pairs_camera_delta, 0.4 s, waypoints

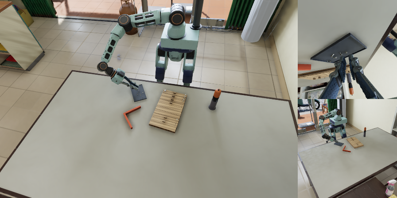R -99 -91 1309, 79 47 39, 18 -79 58, 11. Base. Camera 1025, -8 -60 -80

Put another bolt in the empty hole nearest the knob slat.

position x=+0 y=+11 z=+14 rotation rx=-1.4 ry=+6.0 rz=-4.4
